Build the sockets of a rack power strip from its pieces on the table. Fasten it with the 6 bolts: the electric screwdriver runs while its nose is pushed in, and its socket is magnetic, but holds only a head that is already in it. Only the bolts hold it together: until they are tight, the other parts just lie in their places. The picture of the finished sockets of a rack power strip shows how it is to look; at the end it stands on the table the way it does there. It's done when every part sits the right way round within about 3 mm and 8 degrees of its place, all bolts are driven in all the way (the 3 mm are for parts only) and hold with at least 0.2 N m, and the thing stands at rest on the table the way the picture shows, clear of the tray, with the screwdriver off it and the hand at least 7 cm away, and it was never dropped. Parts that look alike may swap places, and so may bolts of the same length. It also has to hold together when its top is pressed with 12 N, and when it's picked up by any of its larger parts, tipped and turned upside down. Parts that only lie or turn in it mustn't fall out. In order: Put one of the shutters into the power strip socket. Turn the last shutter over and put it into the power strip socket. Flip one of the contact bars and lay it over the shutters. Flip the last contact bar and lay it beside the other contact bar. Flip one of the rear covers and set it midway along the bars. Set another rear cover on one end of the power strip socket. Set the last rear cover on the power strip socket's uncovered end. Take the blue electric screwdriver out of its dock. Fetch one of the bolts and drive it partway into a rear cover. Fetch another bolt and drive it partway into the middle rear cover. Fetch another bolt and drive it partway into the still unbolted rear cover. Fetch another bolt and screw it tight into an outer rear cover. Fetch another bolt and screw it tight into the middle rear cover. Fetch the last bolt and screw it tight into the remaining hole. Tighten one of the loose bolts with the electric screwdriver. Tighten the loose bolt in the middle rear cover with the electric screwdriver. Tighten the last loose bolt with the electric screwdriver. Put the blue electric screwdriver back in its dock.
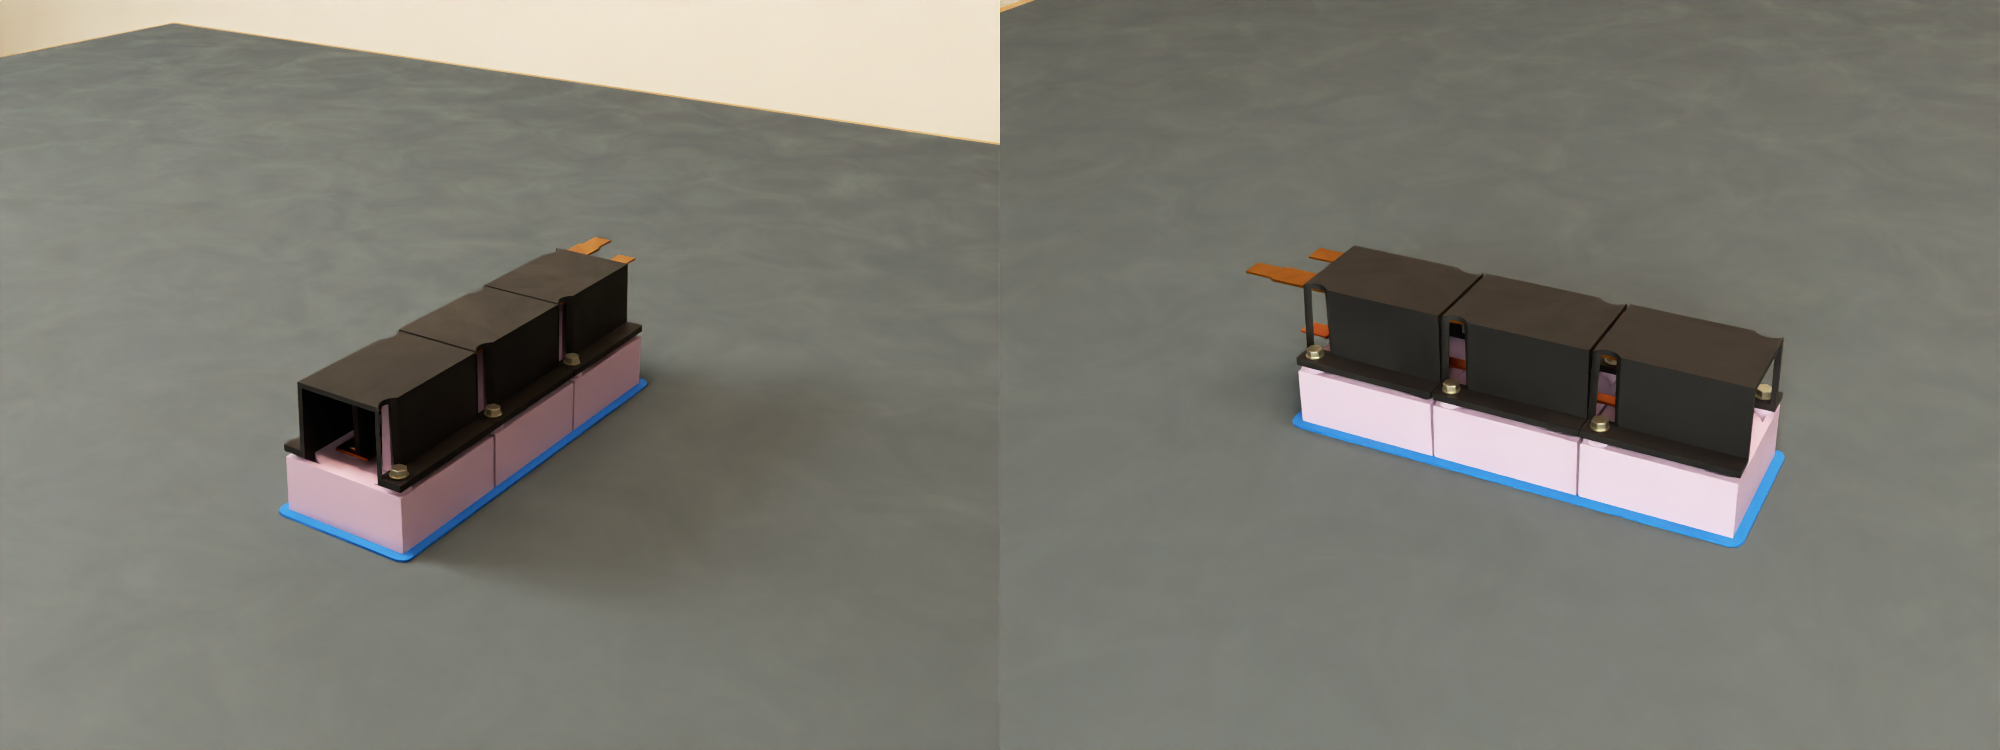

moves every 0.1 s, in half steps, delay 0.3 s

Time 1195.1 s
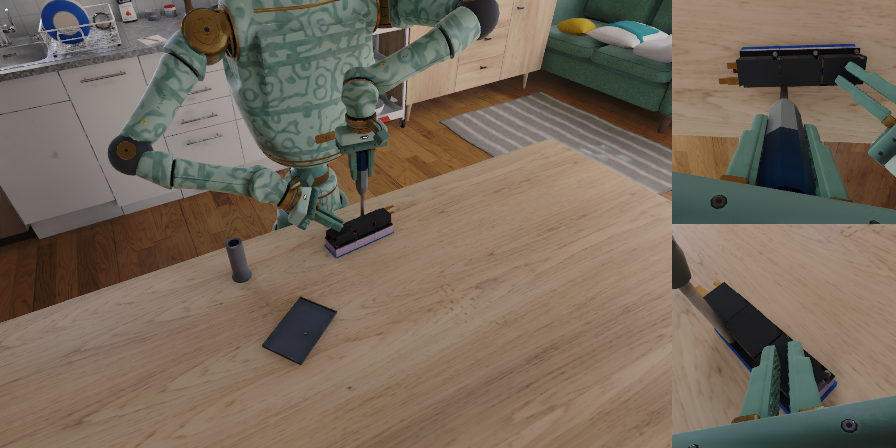C539 R494671462582557494493500400009e381615460 L508645477500600500404501472029e570563500

L500500500
hold
L498500502
hold
L496500502
hold
L500502500
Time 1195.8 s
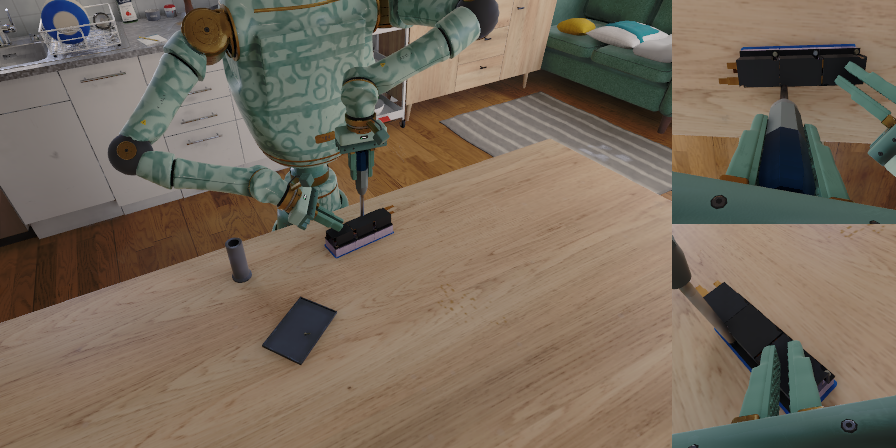C539 R494671462582557494493500400009e381615460 L508645477501600500404501472029e570563500

L502504500
L500508500
L500512500
hold
L500508502
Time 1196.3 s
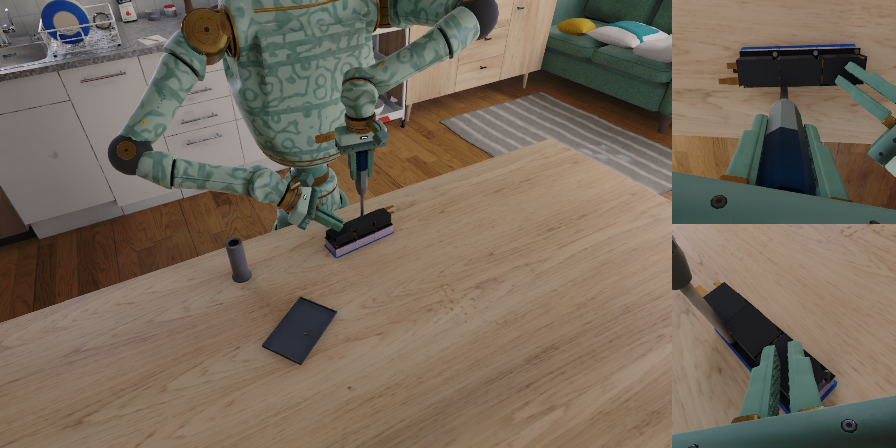C539 R494671462582557494493500400009e381615460 L508646477501600500404501472029e570563500

hold
hold
hold
hold
hold
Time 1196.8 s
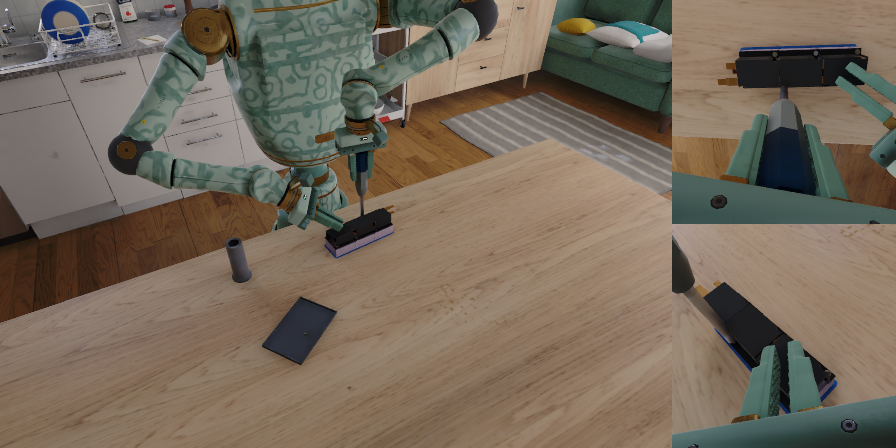C539 R494671462582557494493500400009e381615460 L508647478501600500404501472029e570564499

hold
hold
hold
hold
R500500500
